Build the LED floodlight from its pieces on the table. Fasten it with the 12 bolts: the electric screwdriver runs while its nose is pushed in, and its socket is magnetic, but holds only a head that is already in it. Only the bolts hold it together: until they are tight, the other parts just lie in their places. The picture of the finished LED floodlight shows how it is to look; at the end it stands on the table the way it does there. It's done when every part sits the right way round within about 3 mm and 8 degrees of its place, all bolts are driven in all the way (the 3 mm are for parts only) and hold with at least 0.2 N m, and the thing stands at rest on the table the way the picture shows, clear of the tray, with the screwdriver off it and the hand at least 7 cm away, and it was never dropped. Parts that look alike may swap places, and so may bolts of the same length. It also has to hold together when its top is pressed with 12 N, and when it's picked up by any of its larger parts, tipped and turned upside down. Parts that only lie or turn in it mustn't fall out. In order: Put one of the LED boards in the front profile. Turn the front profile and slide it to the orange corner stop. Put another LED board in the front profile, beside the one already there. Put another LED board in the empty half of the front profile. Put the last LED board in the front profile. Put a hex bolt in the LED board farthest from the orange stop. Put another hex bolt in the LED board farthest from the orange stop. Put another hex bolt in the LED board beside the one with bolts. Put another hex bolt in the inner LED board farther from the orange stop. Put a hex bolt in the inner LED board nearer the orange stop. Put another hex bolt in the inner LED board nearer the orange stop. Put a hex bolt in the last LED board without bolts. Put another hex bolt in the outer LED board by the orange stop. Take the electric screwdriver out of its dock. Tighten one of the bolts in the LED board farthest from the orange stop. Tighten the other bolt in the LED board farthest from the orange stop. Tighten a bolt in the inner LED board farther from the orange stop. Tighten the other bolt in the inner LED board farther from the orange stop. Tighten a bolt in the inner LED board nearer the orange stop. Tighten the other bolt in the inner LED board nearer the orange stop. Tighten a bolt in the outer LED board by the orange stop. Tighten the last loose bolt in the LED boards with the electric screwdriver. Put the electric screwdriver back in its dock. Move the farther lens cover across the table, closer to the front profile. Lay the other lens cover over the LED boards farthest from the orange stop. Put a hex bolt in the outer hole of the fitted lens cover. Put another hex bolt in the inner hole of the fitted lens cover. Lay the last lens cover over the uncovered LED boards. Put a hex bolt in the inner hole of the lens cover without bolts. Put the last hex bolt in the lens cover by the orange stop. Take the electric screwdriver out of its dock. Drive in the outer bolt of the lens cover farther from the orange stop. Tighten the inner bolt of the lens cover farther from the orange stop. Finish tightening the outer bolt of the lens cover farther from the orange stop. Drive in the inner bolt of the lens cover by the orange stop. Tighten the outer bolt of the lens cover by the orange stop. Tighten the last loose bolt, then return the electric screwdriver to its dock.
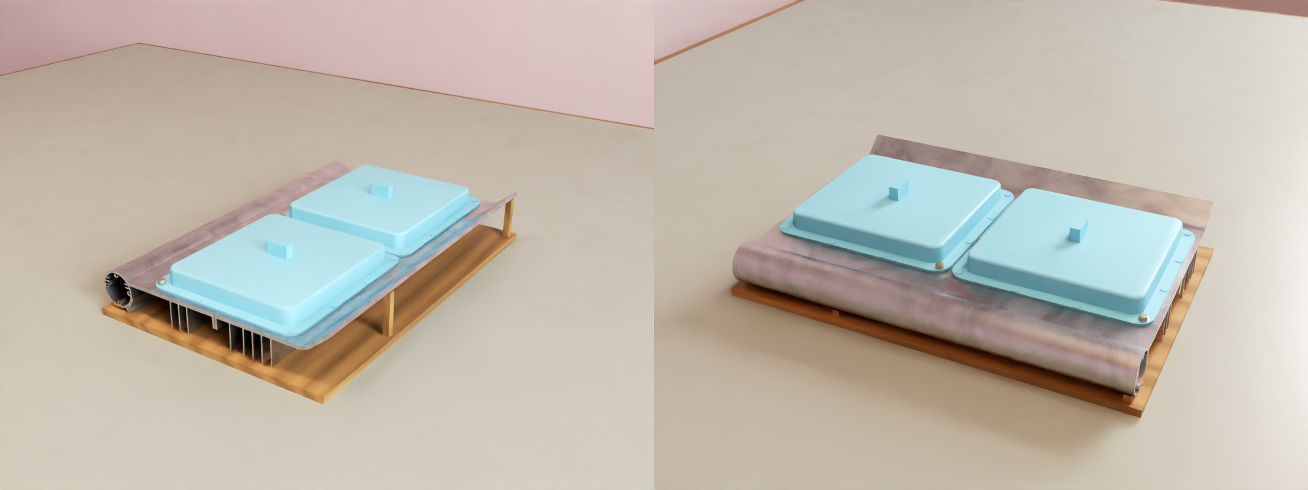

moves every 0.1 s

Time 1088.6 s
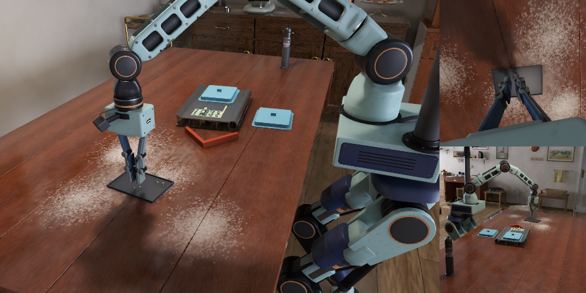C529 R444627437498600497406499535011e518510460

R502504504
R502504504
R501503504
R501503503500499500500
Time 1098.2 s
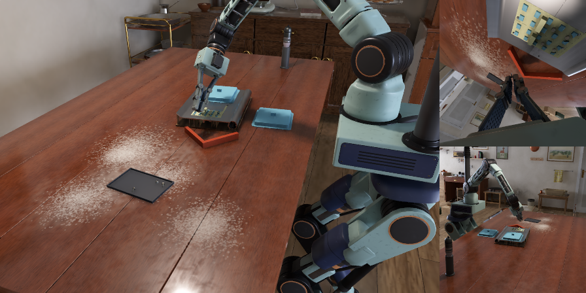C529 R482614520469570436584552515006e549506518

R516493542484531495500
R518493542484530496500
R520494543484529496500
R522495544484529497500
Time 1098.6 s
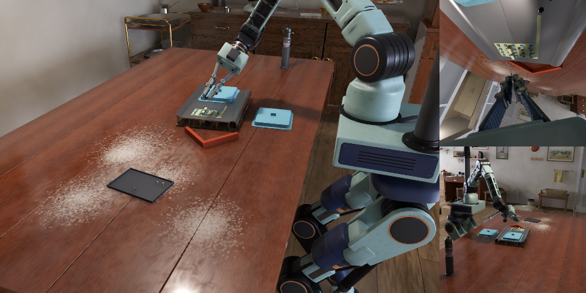C529 R491611538443557440582543463006e560509527

R522496542484527498500
R523497543485526499500
R524499543485525500500
R528500543486524501500
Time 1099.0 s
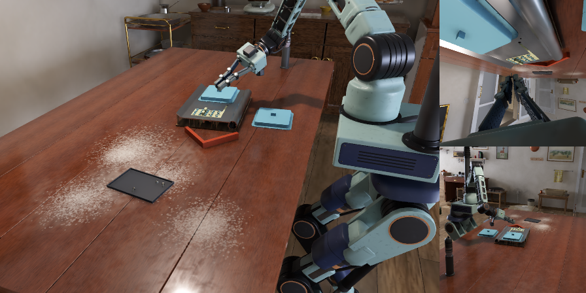C529 R501610557423545455560529425006e572512533

R531500543486524502500
R533502541486523502500
R532504537487521503500
R530510534489519503500
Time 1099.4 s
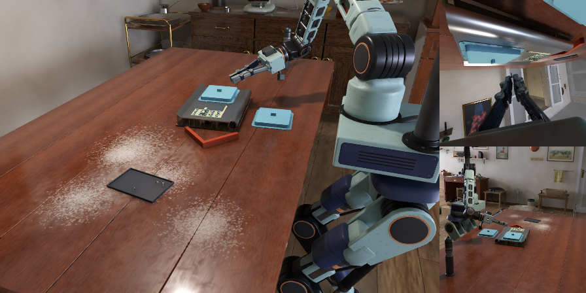C529 R515610574409534476530513405006e584516538

R529515530490517503500
R522517522492513503500
R512517513496508502500e506516508
R504512505499503500500
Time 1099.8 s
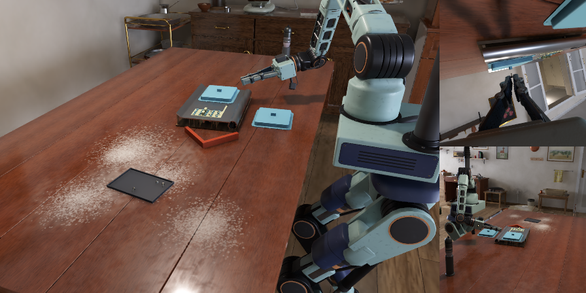C529 R525616584405528490511502401006e591524543

hold
hold
hold
hold
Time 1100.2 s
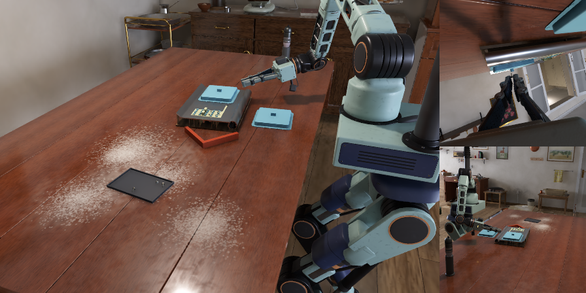C529 R525618584405529491510502401006e591525543

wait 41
R499501502
R497502508
R494503515500500501500
R492505521
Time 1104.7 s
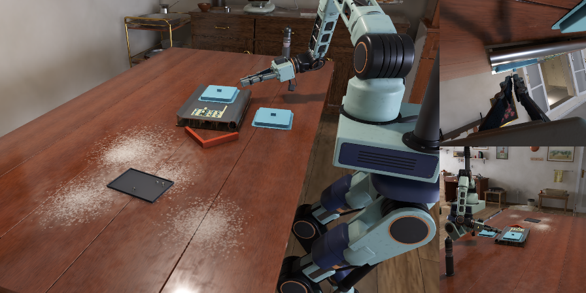C529 R524619588405528490511502401006e591527544

R493507522
R495508516
R496508510
R498507504
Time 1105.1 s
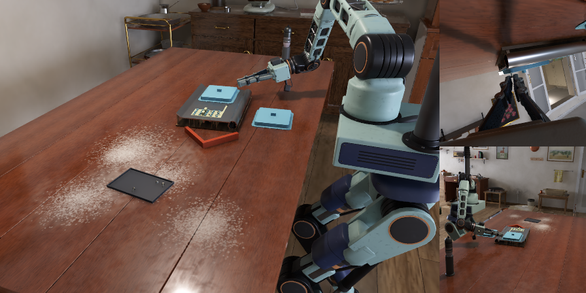C529 R522622595404528490511502401006e590535546

R499506501
R500505500
R500503500
hold
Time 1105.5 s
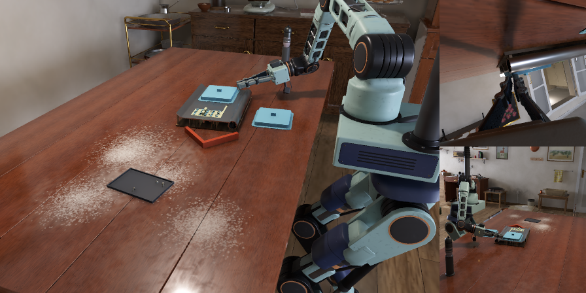C529 R522624595404528491510502401006e590536547

hold
R500500500
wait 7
R500501501500498500500
hold
hold
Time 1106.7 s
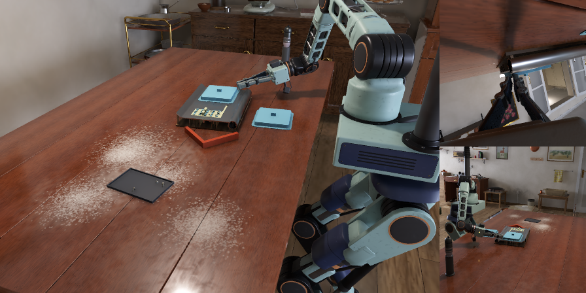C529 R522625596405528489512502401006e590538547

hold
hold
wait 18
R499500499
hold
